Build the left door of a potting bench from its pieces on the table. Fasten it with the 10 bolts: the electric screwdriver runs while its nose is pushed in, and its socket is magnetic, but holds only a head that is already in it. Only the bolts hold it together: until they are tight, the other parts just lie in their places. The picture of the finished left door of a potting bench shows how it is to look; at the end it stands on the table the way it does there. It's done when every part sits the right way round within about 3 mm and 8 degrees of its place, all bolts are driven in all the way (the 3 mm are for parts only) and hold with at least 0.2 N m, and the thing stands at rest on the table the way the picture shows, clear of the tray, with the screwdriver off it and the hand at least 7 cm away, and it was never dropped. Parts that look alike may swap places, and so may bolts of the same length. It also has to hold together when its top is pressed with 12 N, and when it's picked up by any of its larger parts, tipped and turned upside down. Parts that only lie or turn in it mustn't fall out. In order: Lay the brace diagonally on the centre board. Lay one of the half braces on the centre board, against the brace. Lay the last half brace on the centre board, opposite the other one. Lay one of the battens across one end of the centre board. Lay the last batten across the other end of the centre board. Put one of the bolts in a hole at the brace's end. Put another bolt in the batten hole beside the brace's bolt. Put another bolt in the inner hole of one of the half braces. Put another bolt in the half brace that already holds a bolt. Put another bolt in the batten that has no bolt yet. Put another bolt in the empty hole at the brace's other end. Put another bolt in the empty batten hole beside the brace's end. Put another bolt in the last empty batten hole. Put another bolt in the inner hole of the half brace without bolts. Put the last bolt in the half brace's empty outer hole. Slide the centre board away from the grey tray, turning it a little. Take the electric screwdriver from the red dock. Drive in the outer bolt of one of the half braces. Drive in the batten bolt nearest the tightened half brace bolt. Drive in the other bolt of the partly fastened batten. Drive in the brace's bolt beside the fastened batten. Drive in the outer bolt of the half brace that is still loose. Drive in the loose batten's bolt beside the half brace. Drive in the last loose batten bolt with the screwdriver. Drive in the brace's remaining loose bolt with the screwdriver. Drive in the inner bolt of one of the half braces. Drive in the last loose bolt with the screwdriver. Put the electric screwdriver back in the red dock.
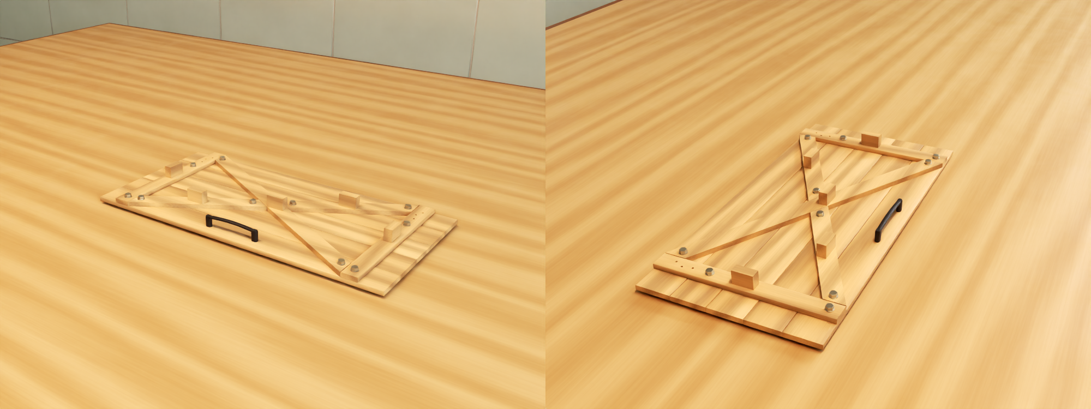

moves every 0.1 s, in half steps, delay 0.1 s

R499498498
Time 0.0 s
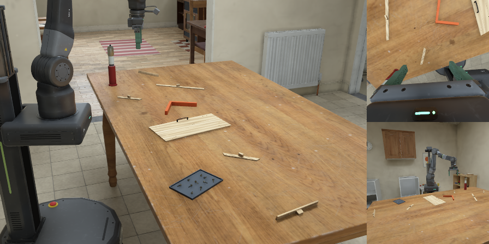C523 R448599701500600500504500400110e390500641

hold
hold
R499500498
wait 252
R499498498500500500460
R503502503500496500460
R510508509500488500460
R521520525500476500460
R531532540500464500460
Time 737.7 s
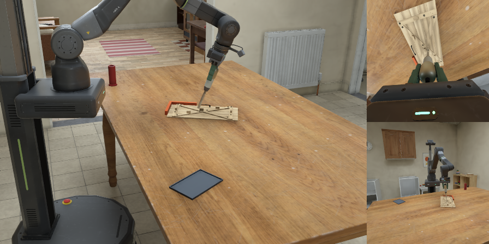C523 R527624658471595510471501404034e470511647

R428476561504478492500
R420478563505476490500
R413476566506476492500
R412474564506476492500
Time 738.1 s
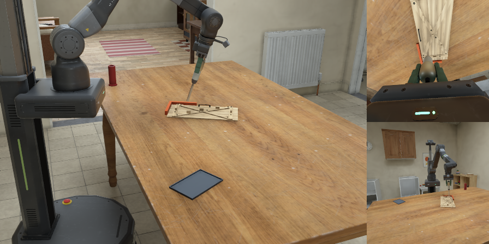C523 R512620671476597509487506401034e458501653

R418474562505476490500
R422472562505476490500
R423474564504476492500
R421476565504476492500
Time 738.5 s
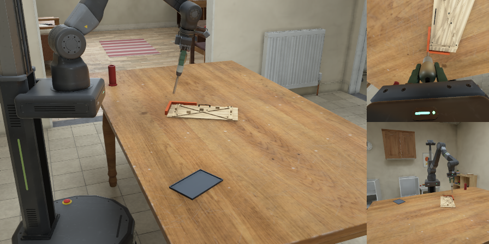C523 R496615683481598508503509400034e443491658

R419478566504476492500
R418478564503476490500
R420478563503476490500
R424478562504476492500
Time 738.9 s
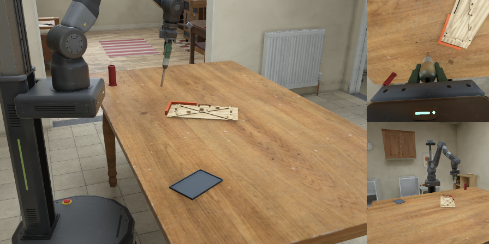C523 R477610699487599507524510403034e429486662

R428476562504476492500
R426478563501476491500
R420478563501476491500
R418478564501476491500
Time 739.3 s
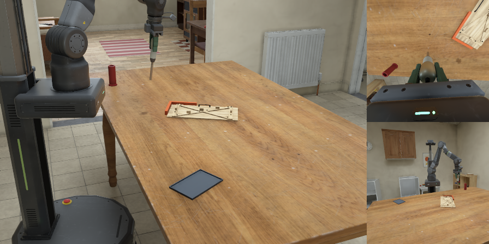C523 R461606713492599507541509409034e417482665

R418474564501476491500
R420474563501476491500
R419474561499476492500
R419474561500476494500
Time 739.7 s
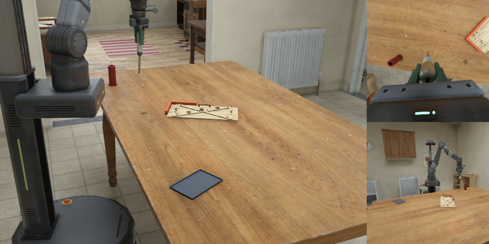C523 R444601727498600506557506418034e406481667

R416476564500476494500
R420480563500478494500
R428484561500482494500
R437488557501488496500
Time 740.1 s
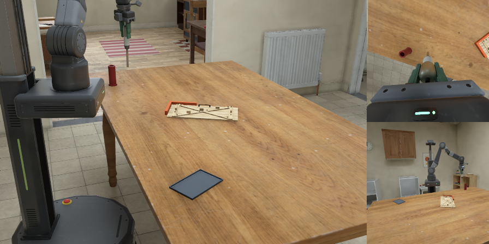C523 R428597740502600505570502428034e397481671

R440494552501494497500
R443498551
R447498550
R450498546
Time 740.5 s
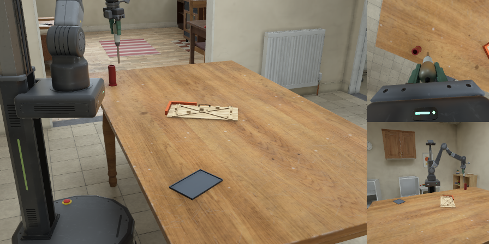C523 R413596753505600505575500434034e391484677

R455498541
R464498531
R479498520
R491498510
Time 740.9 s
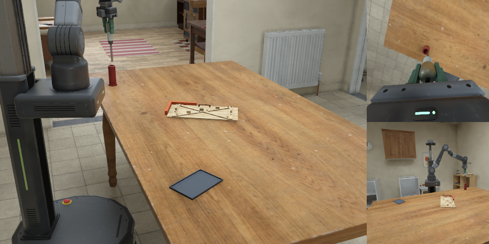C523 R404596762505600505575500434034e387488682

R497498503
hold
hold
hold
hold
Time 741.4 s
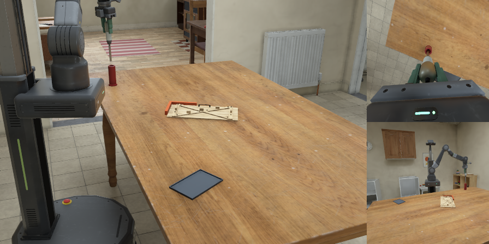C523 R401596764505600506575500434034e386488683

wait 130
R501498497
R503504497
R504510499
R504518499
R501526497
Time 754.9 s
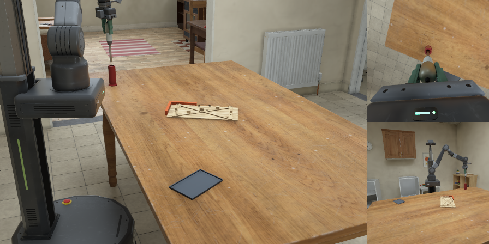C523 R402597764505600506575500434034e386489684

R501532497499500503500
R499538498
R500542500
R499544498
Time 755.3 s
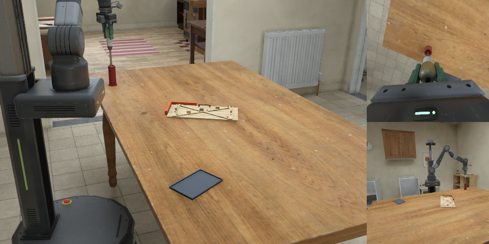C523 R402603764504600505575501434034e387491688

R501546497
R504548499
R506548498
R506544498
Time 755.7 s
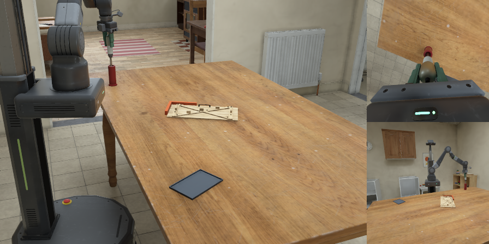C523 R402615764503600505575501434034e386496693

R501538497
R499530498
R499522498
R500510500
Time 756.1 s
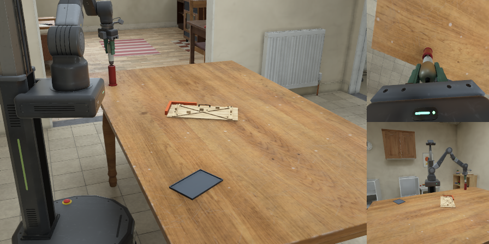C523 R402624765503600505575501434034e386500698

R499502498
hold
R501498497
hold
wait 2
